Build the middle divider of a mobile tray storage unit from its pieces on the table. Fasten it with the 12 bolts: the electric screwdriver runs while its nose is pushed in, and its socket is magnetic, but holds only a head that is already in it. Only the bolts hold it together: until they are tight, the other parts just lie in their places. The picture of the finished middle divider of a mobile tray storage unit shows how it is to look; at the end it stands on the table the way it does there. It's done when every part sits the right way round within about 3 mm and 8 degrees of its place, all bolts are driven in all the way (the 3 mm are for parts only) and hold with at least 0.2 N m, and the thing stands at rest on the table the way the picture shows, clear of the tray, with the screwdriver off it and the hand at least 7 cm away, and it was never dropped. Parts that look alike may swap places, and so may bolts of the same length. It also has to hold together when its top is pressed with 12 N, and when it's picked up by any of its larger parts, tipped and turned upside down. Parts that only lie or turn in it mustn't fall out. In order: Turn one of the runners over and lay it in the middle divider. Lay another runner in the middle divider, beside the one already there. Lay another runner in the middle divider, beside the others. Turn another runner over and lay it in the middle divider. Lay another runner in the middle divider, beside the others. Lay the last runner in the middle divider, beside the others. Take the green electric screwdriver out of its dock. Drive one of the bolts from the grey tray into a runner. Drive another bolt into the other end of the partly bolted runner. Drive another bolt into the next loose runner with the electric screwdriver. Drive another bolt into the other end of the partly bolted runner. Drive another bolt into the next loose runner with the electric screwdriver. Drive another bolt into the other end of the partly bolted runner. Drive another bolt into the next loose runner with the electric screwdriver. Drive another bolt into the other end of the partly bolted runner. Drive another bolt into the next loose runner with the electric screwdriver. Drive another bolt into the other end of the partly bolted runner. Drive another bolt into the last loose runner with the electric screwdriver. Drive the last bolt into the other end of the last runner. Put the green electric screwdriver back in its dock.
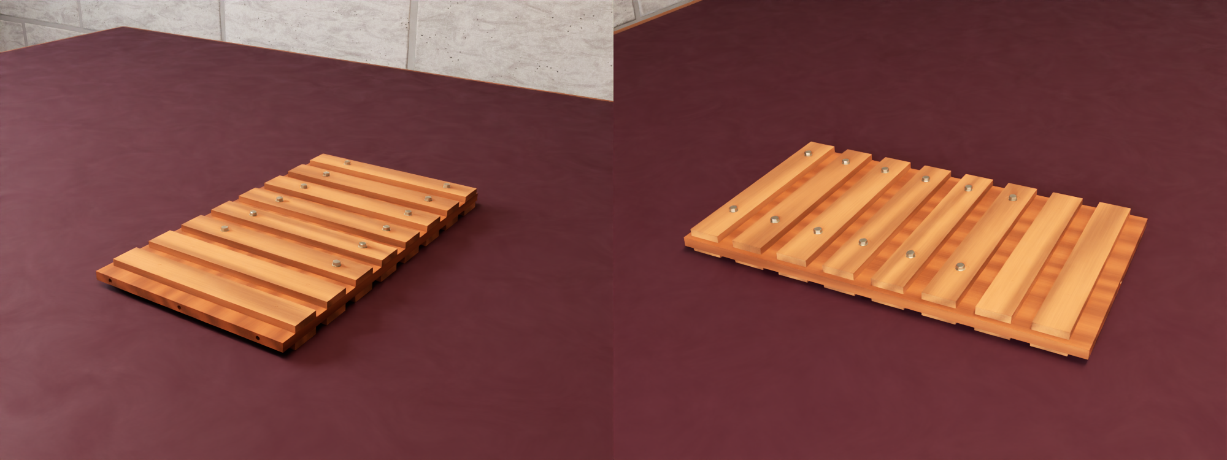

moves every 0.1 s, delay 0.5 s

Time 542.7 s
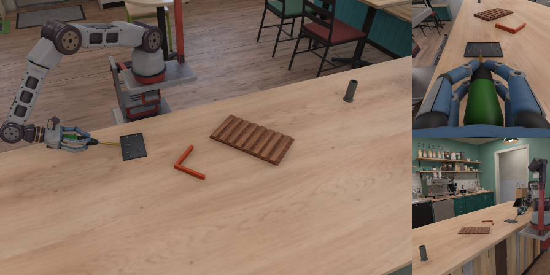C541 R383714486587542526530498405006t520490645i518512646m482512645r482488645e371626528

Ri501479490m501482491r501521489
Ri501479490m501482491r501521489
Ri501479490m501482491r501521489
Ri501479490m501482491r501521489
Ri501479490m501482491r501521489
Ri501479490m501482491r501521489
Ri501479490m501482491r501521489
Ri501479490m501482491r501521489
Ri501479490m501482491r501521489
Ri501479490m501482491r501521489
Ri501479490m501482491r501521489
R502500500500500501500i501479490m501482491r501521489
R504500501i501479490m501482491r501521489
R505500502500501501500i501479490m501482491r501521489
R505500502500501501500i501479490m501482491r501521489
R505500502i501479490m501482491r501521489
R505500502500500501500i501479490m501482491r501521489
R505501501i501479490m501482491r501521489
R504502501i501479490m501482491r501521489
R504504501i501479490m501482491r501521489
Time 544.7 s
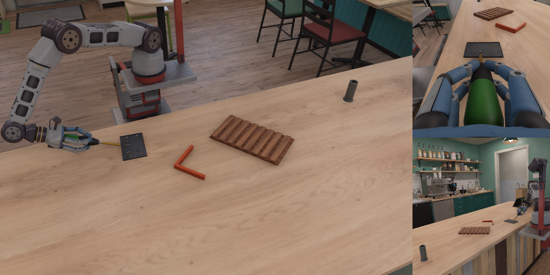C541 R385714487586543526529498404006t520490645i518512646m482512645r482488645e372625528

R503503501i501479490m501482491r501521489
R504502501i501479490m501482491r501521489
R504500502i501479490m501482491r501521489
R505500502499500501500i501479490m501482491r501522489
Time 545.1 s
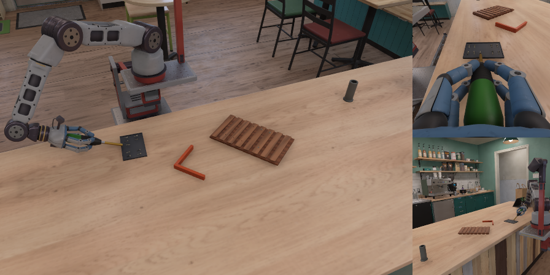C541 R387715487586544526529499404006t520490645i518512646m482512645r482488645e373623528

R505499502i501479490m501482491r501521489
R504499503i501479490m501482491r501522489
R504500504i501479490m501481491r501521489
R505500504i501479490m501481491r501522489
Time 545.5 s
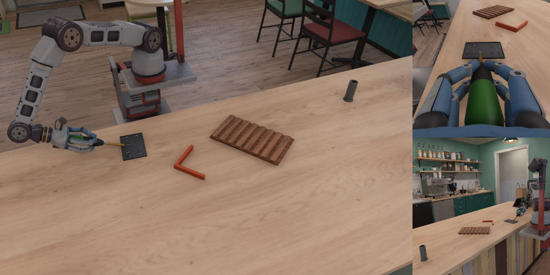C541 R389716488586544526529499404006t520490645i518512646m482512645r482488645e374623528

R505500503i501479490m501481491r501522489
R505499502i501479490m501481491r501522489
R505499502i501479490m501481491r501522489
R506499501i501479490m501481491r501522489
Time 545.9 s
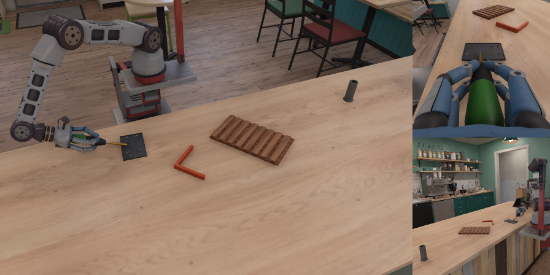C541 R391716489586544525529498404006t520490645i518513646m482512645r482488645e375622528

R506500501i501479490m501481491r501522489
R506500501i501479490m501481491r501522489
R505500501i501479490m501481490r501522489
R505500501i501479490m501481490r501522489
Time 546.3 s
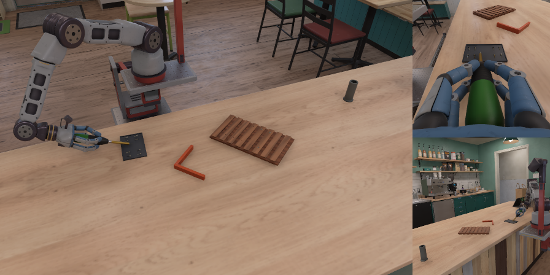C541 R393716490586544525529498404006t520490645i518513646m482512645r482488645e375620528

R505499501i501480490m501481490r501522489
R505499501i501480490m501481490r501522489
R505499502i501479490m501481490r501522489
R505500502i501479490m501481490r501522489
